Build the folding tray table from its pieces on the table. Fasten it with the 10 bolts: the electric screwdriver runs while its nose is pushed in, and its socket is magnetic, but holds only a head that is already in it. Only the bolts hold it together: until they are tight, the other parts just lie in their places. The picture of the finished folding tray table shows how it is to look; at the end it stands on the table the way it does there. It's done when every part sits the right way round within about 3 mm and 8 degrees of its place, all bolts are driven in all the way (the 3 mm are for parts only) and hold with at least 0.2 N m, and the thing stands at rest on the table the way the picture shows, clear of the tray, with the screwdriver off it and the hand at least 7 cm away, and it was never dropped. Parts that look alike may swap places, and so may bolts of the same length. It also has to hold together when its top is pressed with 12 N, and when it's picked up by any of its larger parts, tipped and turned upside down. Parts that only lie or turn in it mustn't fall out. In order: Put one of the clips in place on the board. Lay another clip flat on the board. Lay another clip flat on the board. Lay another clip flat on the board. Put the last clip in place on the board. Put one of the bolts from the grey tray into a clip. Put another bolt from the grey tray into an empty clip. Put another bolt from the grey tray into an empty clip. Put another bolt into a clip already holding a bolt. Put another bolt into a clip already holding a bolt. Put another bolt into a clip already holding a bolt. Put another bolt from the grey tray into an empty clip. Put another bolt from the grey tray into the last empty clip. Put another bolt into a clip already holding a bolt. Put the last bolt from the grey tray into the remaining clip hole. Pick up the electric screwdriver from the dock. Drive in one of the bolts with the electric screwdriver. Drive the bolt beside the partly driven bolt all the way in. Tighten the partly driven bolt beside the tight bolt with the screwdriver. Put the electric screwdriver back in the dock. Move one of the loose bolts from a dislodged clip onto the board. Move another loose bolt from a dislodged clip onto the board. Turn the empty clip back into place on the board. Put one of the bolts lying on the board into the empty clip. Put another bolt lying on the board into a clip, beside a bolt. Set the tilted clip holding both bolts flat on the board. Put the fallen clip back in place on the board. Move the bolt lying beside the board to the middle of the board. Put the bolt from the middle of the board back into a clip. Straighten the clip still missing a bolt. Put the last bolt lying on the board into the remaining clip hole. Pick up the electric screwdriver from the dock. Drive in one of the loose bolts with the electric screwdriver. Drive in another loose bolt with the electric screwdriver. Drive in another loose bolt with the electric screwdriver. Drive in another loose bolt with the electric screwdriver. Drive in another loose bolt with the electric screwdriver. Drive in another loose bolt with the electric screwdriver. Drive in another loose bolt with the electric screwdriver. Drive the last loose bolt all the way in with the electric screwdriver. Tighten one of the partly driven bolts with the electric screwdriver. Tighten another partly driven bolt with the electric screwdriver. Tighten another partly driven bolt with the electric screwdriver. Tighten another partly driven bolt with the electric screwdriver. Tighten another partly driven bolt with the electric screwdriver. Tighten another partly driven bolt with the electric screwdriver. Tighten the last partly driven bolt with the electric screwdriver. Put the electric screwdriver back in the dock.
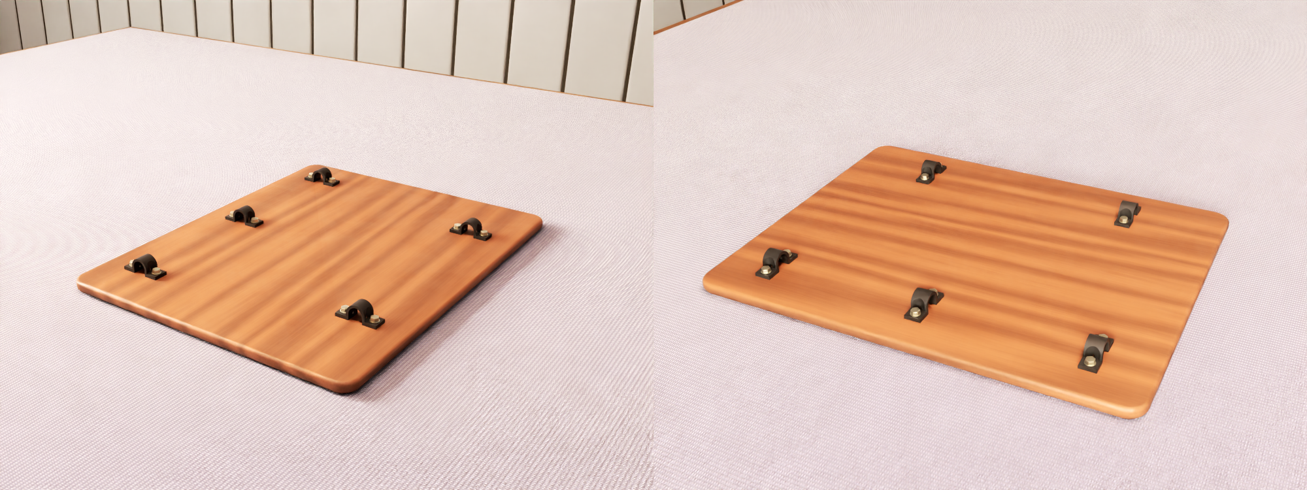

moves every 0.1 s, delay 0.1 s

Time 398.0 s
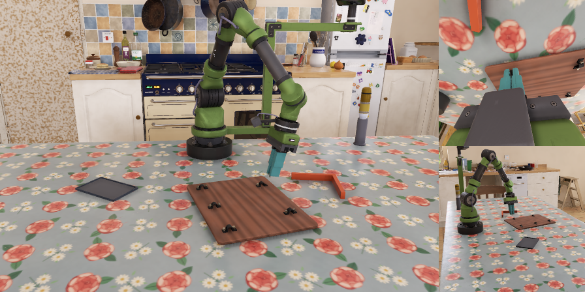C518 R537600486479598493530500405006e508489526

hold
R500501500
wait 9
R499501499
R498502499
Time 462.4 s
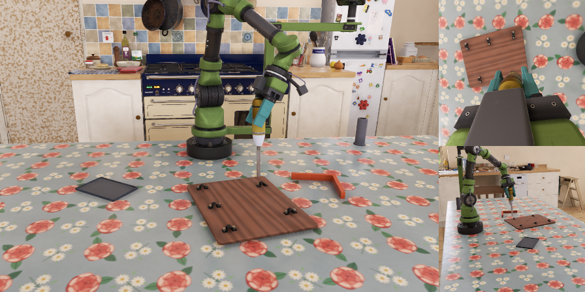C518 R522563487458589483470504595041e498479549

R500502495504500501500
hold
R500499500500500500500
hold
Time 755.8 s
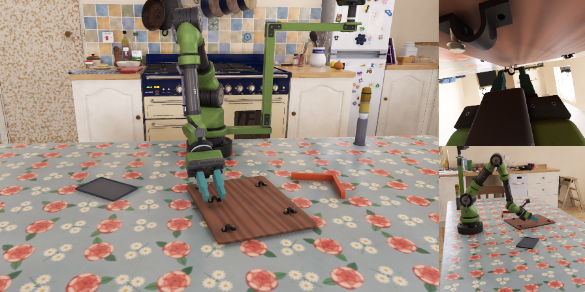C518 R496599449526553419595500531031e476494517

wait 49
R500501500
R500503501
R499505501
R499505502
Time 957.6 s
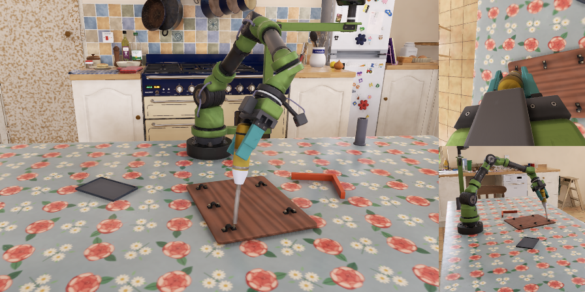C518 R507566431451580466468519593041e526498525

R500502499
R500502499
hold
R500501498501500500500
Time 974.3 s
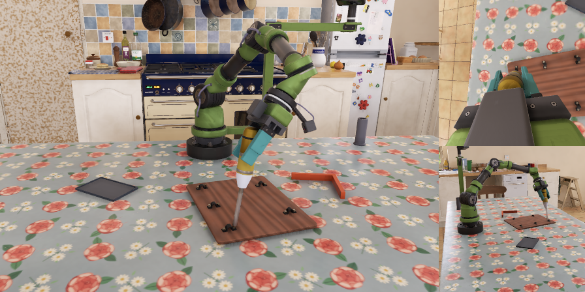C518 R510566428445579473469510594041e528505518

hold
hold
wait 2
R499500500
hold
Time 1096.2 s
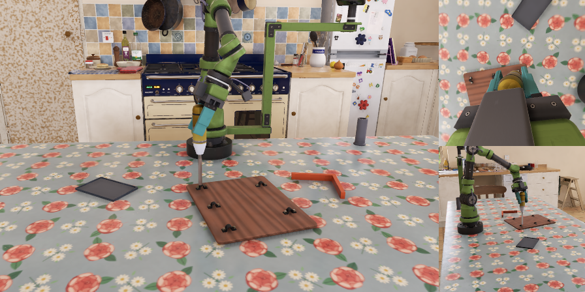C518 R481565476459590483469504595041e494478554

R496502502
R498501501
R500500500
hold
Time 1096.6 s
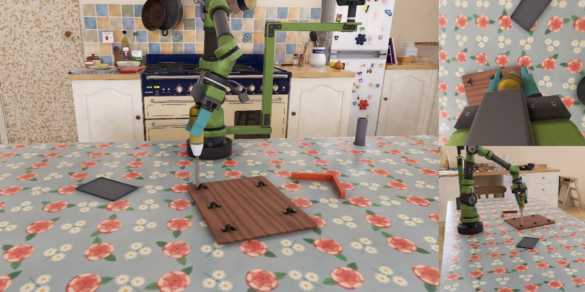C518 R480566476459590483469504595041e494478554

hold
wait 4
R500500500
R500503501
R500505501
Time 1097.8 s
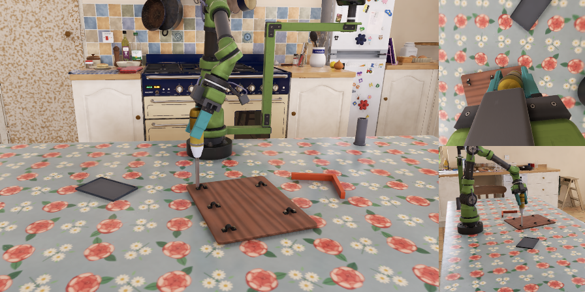C518 R480567476458589483469503595041e494478553

hold
R500504500
R500504500
hold
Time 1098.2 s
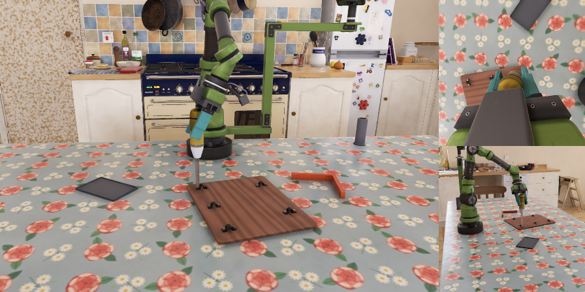C518 R480567476459590483469503595041e494478553

hold
R500504500
hold
hold
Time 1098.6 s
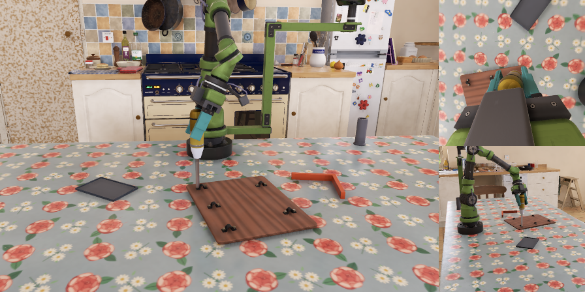C518 R480568476459590484469503595041e494478552

hold
hold
hold
hold
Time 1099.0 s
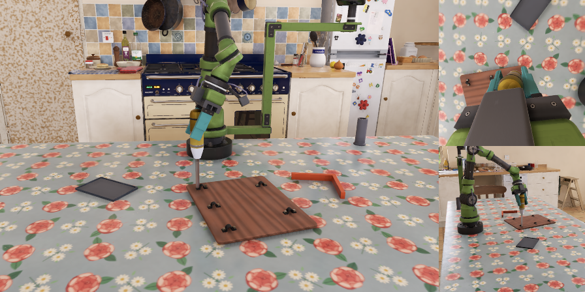C518 R480568476459590484469503595041e494478552

hold
hold
hold
hold
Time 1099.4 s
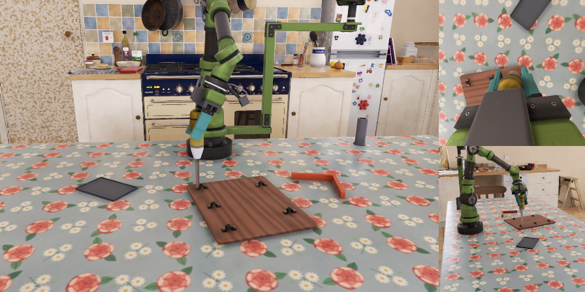C518 R480568476459590484469503595041e494478552

hold
hold
hold
R500502501
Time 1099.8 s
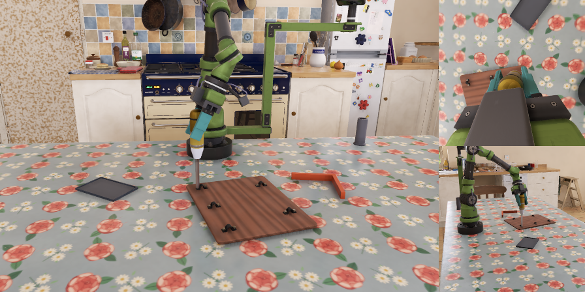C518 R480568476459590484469503595041e495478552

R500500501
hold
R500500500
R500500500
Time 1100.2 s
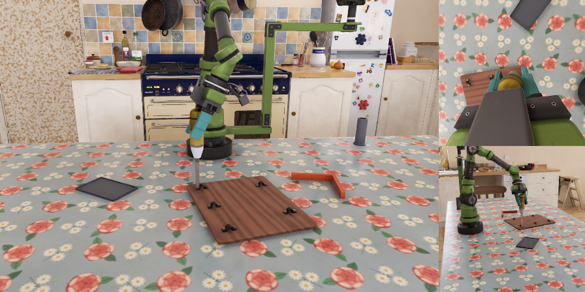C518 R480567476459590483469504595041e494478553

R500500500
hold
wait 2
Re496500499
hold
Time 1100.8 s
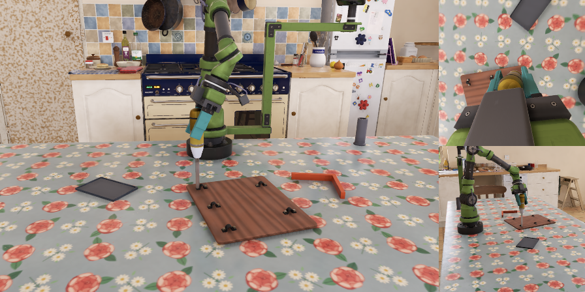C518 R480567476459590483469504595041e494478553

hold
hold
hold
hold
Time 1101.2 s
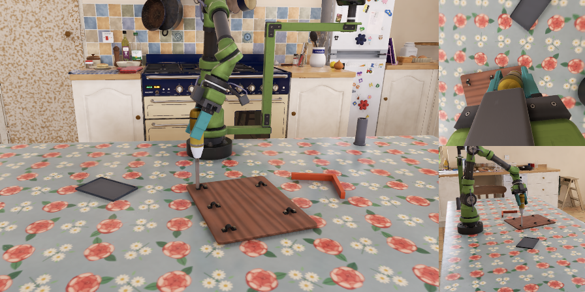C518 R480567476459590483469504595041e493478553

hold
hold
hold
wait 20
R500500499501500500500
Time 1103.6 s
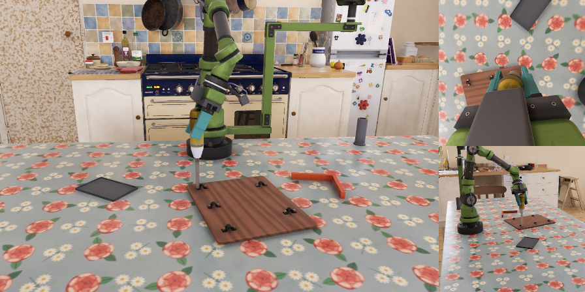C518 R480567476459590483469504595041e493478553

R502501494504500502500
R504502488509500503500
R506503483513500505500
R506504481514500505500
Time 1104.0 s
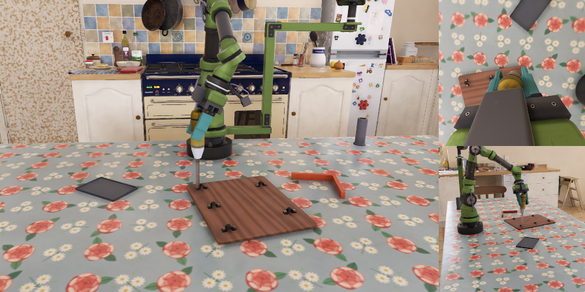C518 R481567473456589492470494595041e498480543

R506505481514500505500
R506506482513500504500
R505506485510500504500
R504505488508500503500
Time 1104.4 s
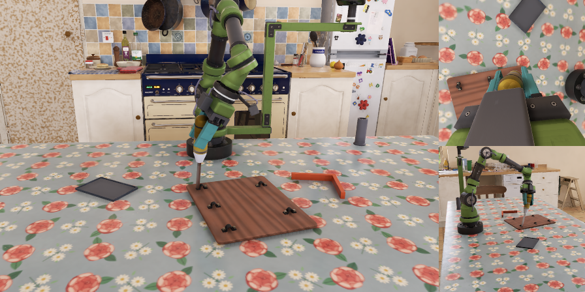C518 R484569466451587509471474592041e503486530

R503504491506499502500
R502503493504499502500
R501500496
R500495499499500500500
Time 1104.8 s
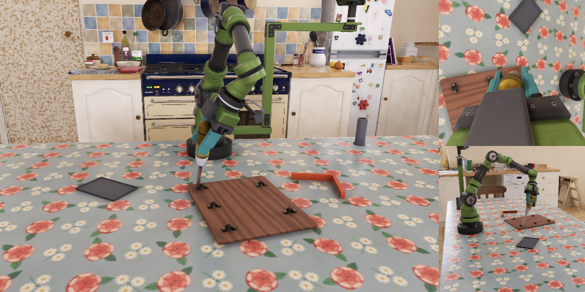C518 R485570461447583519472462588041e507492521

R499487504495500498500
R498481509492500497500
R500481514488500496500
R502485519485500495500
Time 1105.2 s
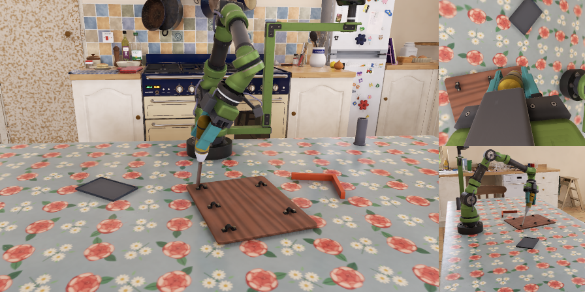C518 R485565464450586511471471591041e503486531

R505492521483500494500
R505497521483500494500
R505501517486500495500
R502502513490501497500
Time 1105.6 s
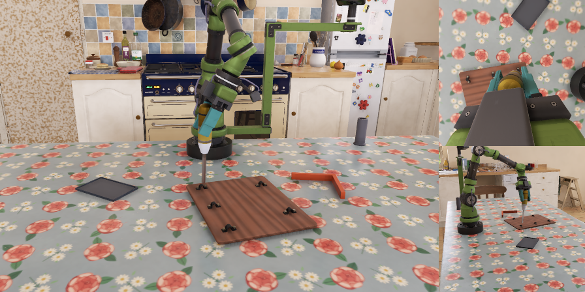C518 R486563472457589489469497595041e496479549

R501502507
R500500502499500499500
R500499500
hold
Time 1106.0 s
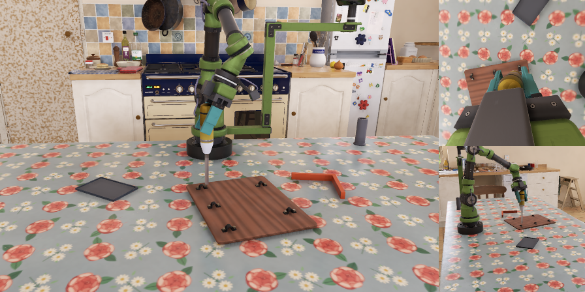C518 R487564475459590483470504595041e494478552

hold
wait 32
R501499501
R502501504
R504503507
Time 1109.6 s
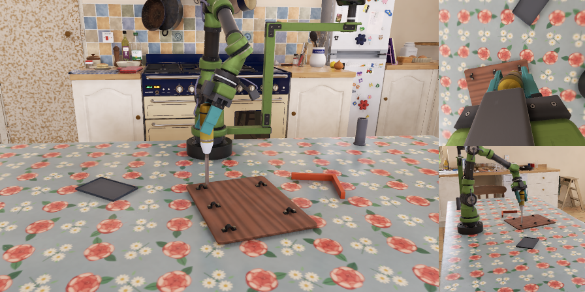C518 R487564475459590483470504595041e494478553

R504504508
R504504508
R503505507
R502505504
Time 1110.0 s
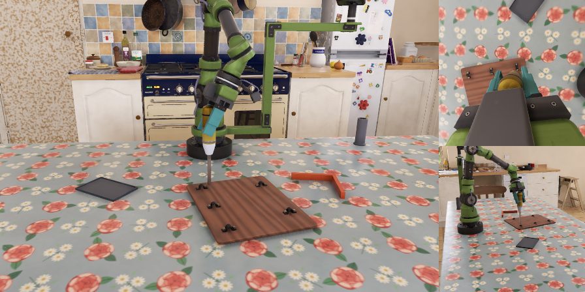C518 R489566479459590483470504595041e494478554

R501505502
R500504500
hold
R498500499
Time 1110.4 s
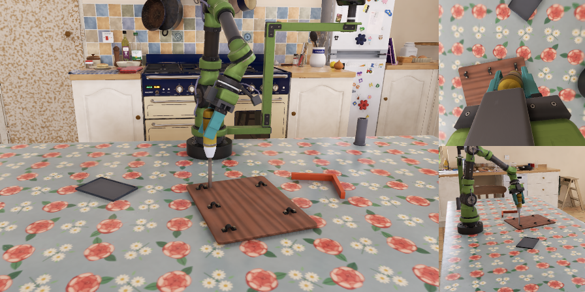C518 R489568479459590483470504595041e494478553

hold
R498499500
hold
R499499499
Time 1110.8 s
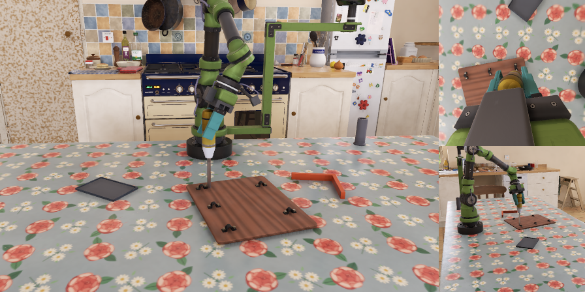C518 R488568479459590483470504595041e494478554

hold
hold
hold
hold
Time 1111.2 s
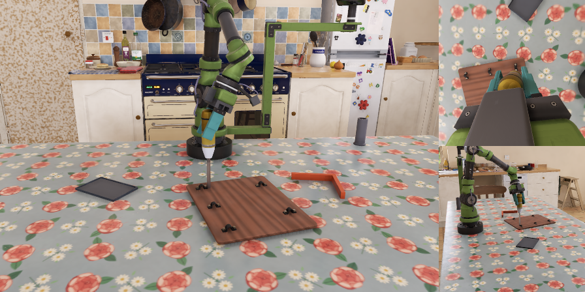C518 R488568479459590483470504595041e494478553

hold
hold
hold
hold
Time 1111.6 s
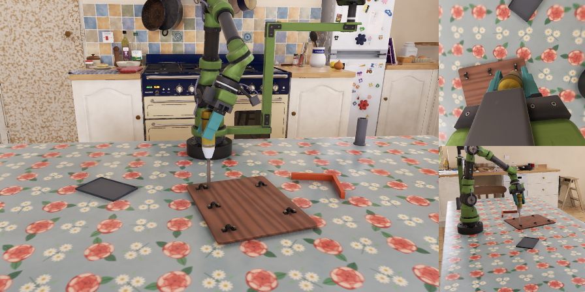C518 R488568479459590483470504595041e494478553

hold
R501499501
R502498501
R503497501
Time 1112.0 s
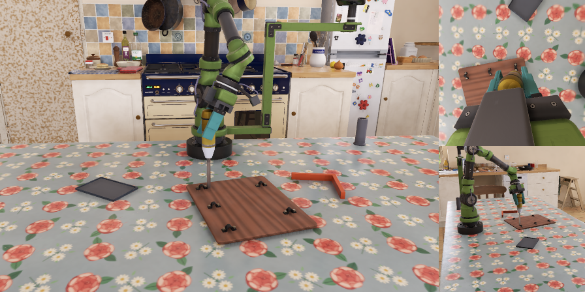C518 R488568479459590483470504595041e494478553

R503496501
R502494501
R500493500
R499492497
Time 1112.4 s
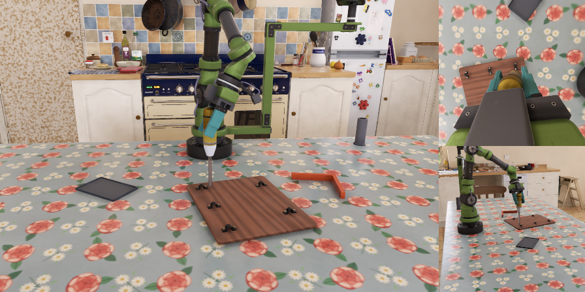C518 R489566479459590483469504595041e493478554

R498492495
R497494494
R496496493
R497497493
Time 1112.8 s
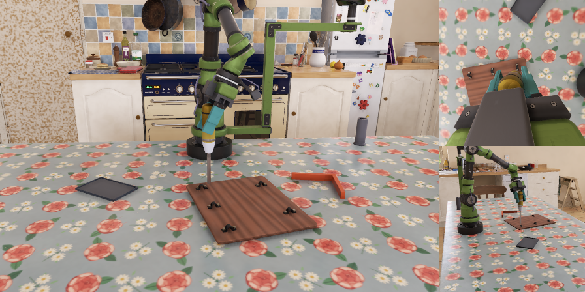C518 R488564477459590483470504595041e494478554

R498498494
hold
R499499499
hold
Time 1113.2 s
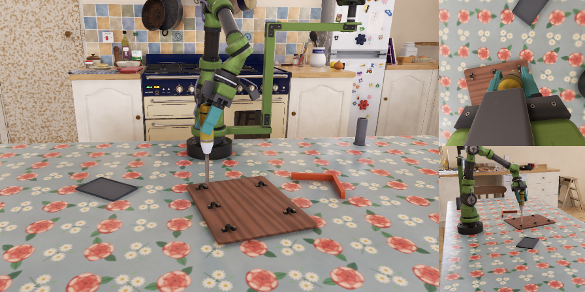C518 R487564475459590483470504595041e494478553

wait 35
R500500502
R500501505
R501501506
R501501506
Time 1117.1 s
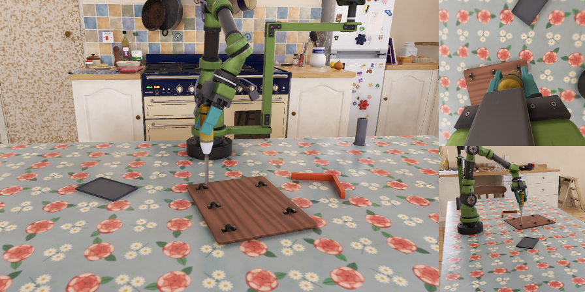C518 R487564476459590483470504595041e494478554

R500502504
R500503502
R500502501
R500501501
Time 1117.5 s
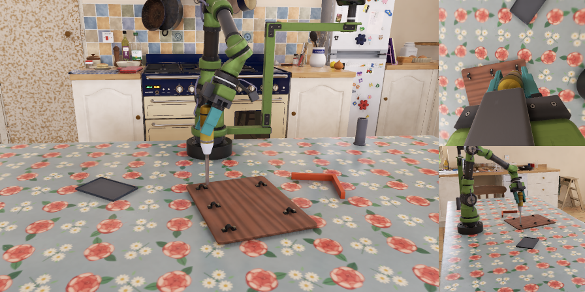C518 R487566478459590483470504595041e493478554

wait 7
R500500500
hold
R499501500
hold
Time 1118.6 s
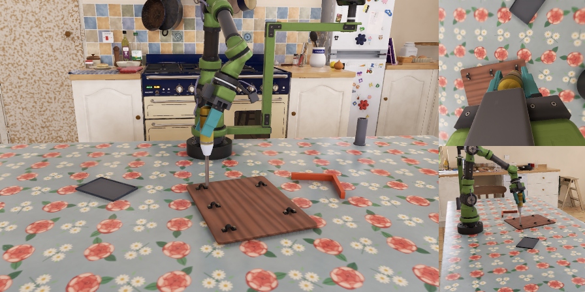C518 R487566478459590483469504595041e493478554

R500501500
hold
R500501501
hold
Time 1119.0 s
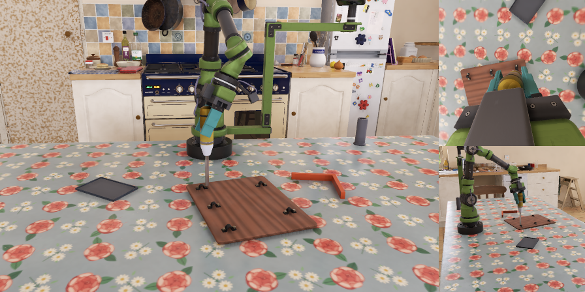C518 R487566478459590483470504595041e493478554

R500501502
R500501502
hold
hold
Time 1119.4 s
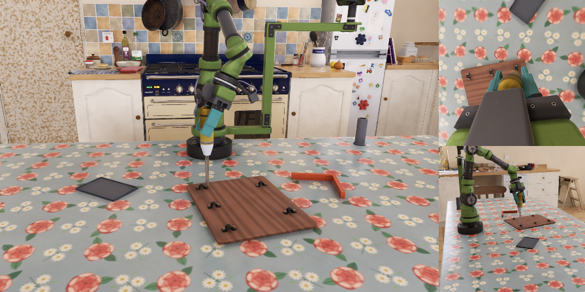C518 R487566478459590483469505595041e493478555

hold
hold
hold
hold
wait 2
